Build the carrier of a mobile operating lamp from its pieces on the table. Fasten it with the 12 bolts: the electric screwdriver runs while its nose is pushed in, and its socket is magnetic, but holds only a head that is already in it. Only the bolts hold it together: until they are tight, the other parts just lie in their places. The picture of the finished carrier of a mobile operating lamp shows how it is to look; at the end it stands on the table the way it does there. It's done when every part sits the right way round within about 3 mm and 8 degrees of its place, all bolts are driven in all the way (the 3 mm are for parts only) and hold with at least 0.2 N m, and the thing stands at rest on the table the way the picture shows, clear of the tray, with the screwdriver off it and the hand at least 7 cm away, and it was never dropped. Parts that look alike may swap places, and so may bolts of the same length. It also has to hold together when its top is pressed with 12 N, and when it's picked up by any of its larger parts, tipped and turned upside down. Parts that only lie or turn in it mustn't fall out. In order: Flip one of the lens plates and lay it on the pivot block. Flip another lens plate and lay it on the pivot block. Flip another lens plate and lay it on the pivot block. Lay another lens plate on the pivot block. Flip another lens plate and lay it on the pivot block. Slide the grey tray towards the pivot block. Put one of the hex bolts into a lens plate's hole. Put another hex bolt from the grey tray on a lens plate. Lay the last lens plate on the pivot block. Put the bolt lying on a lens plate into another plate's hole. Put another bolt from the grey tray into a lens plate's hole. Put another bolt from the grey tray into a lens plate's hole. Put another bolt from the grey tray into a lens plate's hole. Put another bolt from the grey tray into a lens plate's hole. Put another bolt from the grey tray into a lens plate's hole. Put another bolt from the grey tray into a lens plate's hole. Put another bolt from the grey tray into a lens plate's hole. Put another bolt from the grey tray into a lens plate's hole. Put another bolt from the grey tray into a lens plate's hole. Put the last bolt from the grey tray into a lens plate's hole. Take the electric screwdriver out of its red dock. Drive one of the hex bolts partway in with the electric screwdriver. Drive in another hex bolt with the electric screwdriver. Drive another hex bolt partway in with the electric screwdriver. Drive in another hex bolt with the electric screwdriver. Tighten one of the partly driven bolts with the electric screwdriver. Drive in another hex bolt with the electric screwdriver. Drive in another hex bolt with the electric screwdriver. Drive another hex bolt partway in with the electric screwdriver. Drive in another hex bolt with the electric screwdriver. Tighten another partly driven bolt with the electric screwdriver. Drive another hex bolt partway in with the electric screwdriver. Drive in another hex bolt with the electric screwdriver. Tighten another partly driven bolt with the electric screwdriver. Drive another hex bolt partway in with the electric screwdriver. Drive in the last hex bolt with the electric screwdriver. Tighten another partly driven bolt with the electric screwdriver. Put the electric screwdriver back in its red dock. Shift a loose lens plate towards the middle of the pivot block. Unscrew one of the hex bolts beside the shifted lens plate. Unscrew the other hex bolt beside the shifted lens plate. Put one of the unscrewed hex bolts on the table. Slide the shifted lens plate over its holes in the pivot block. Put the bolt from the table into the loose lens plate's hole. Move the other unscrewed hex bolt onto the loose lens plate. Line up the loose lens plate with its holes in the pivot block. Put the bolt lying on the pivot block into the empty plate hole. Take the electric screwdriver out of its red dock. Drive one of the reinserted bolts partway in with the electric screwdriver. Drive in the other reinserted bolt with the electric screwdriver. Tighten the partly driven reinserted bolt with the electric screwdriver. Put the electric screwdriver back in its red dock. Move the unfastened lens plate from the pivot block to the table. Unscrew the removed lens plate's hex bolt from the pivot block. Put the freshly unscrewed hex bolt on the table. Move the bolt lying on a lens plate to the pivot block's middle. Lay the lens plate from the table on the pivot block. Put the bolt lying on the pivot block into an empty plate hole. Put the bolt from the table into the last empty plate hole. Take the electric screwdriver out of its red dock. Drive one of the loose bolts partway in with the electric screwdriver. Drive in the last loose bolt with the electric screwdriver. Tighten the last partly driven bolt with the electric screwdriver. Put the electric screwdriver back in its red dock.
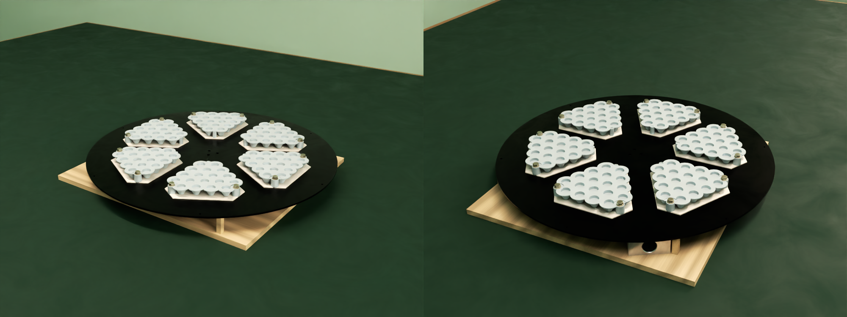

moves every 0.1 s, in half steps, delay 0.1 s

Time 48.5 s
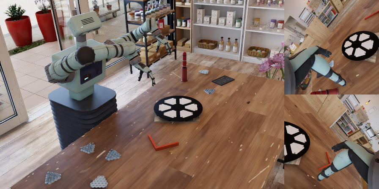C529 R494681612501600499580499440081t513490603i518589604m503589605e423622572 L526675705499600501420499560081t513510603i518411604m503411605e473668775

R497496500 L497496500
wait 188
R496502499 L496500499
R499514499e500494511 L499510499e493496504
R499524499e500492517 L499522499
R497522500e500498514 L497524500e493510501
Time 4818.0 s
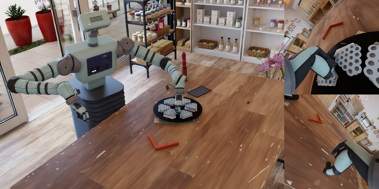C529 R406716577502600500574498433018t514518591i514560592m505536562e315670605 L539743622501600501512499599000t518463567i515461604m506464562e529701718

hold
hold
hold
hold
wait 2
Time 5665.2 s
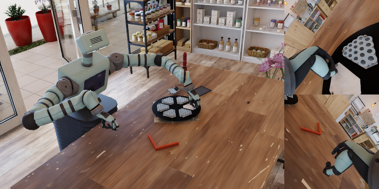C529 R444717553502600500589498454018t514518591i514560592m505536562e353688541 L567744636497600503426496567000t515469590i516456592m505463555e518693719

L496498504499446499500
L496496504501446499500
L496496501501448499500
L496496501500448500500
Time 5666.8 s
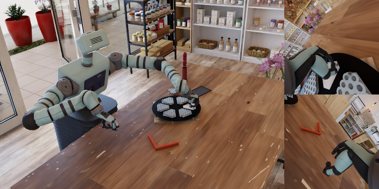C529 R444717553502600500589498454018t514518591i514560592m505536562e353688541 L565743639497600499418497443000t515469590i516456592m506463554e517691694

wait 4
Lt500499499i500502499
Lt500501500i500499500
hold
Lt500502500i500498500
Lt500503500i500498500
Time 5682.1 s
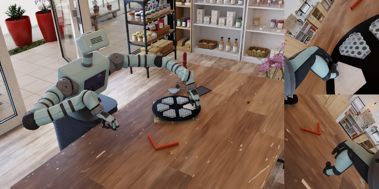C529 R444717553502600500589498454018t514518591i514560592m505536562e353688541 L567744635499600504469496595008t514475591i515446592m506463562e518696717

L497498500499562499500
L497496500500546500500
L496496501500528500500
hold
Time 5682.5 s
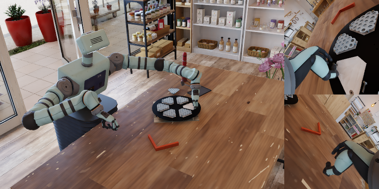C529 R444717553502600500589498454018t514518591i514560592m505536562e353688541 L566744634501600503505497600008t514475591i515446592m506463562e518699710

hold
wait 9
Lt500499500i500502500
L499496501t501495500i501506500
L501496501
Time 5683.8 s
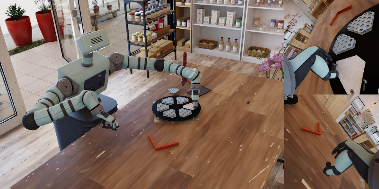C529 R444717553502600500589498454018t514518591i514560592m505536562e353688541 L566744634501600503506497600007t514475591i515447592m506463562e518699710

Li501506500
Lt500498500i501506500
Li501506499
Lt499498500
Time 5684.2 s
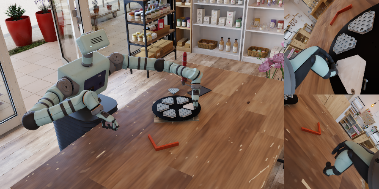C529 R444717553502600500589498454018t514518591i514560592m505536562e353688541 L567744634501600503506497600000t515470591i516454592m506463562e518699709

Lt500497500i500500499
Lt500496500
L497498503t500499499i500503499
Lt500498498i500505498m500500498
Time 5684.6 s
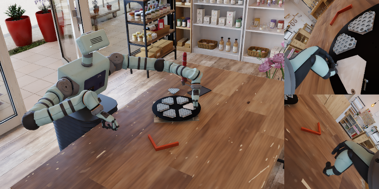C529 R444717553502600500589498454018t514518591i514560592m505536562e353688541 L567743634501600503506497600000t515468591i516454592m506463562e518699709

Lm500500497
Lt501497498i501505498
L497500503500492500500m500500497
L499500504500480500500
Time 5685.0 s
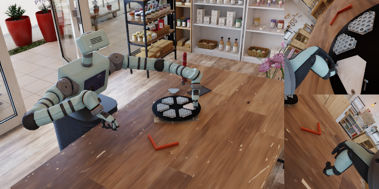C529 R444717553502600500589498454018t514518591i514560592m505536562e353688541 L566743634501600503505497600000t515469590i516456592m506463559e518699710

L499500504500466500500m500500497e501488524
L499498504500454500500
L499498504500448500500m500500497
L499498504500446500500
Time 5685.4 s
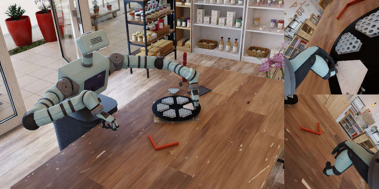C529 R444717553502600500589498454018t514518591i514560592m505536562e353688541 L567744635500600504476496597000t515469590i516456592m506463556e518696717

L497498506500448500500t500496498
L497498506499448499500m500499499
L497498506499446499500i501505497
L496498504500446500500
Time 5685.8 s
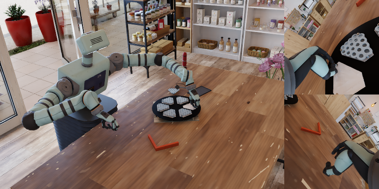C529 R444717553502600500589498454018t514518591i514560592m505536562e353688541 L567743636499600503440497580000t514469590i516455592m506463554e518691719

L496498504500448500500
L496498504500448500500
L496498504500446500500t501497499
L496500501500446500500
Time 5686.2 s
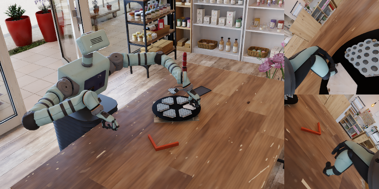C529 R444717553502600500589498454018t514518591i514560592m505536562e353688541 L567743637497600502413496549000t514469590i516455592m506462554e518690717

L496500501501448499500
L496498501501448499500
L494498500500448500500
L494498500500448500500t500499500
